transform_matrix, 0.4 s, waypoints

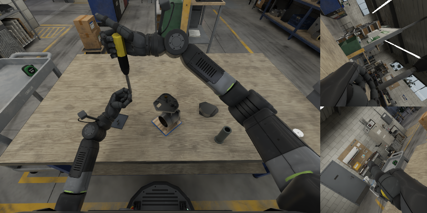R 434 175 1239, -58 82 -1, 82 57 -2, 0, tips 65 95 80, 22 47 76, 5 47 76, -12 46 76, -30 50 76. L 475 120 1008, 27 -92 28, -96 -29 -4, 0, tips 19 -40 106, 19 -53 107, 6 -45 63, -11 -43 56, -22 -42 51. Base. Head 0 50. Camera 79 1 1410, 63 0 -78, 0 -100 0
right matrix: 0.011 0.818 -0.575 0.434 0.020 0.575 0.818 0.175 1.000 -0.021 -0.010 1.239; gripper: 0.000; thumb: 0.065 0.095 0.080; index: 0.022 0.047 0.076; middle: 0.005 0.047 0.076; ring: -0.012 0.046 0.076; little: -0.030 0.050 0.076
left matrix: -0.115 -0.957 0.266 0.475 0.254 -0.287 -0.924 0.120 0.960 -0.038 0.277 1.008; gripper: 0.000; thumb: 0.019 -0.040 0.106; index: 0.019 -0.053 0.107; middle: 0.006 -0.045 0.063; ring: -0.011 -0.043 0.056; little: -0.022 -0.042 0.051
base: 0.000 0.000 0.000
head: 0.000 0.871

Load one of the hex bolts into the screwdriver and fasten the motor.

right matrix: 0.008 0.818 -0.575 0.434 0.025 0.575 0.818 0.175 1.000 -0.021 -0.016 1.239; thumb: 0.064 0.096 0.080; index: 0.022 0.047 0.072; middle: 0.005 0.047 0.072; ring: -0.012 0.046 0.074; little: -0.029 0.049 0.076
left matrix: -0.115 -0.957 0.265 0.474 0.255 -0.286 -0.924 0.120 0.960 -0.039 0.277 1.010; thumb: 0.019 -0.045 0.103; index: 0.020 -0.050 0.106; middle: 0.006 -0.044 0.063; ring: -0.011 -0.043 0.055; little: -0.021 -0.041 0.051
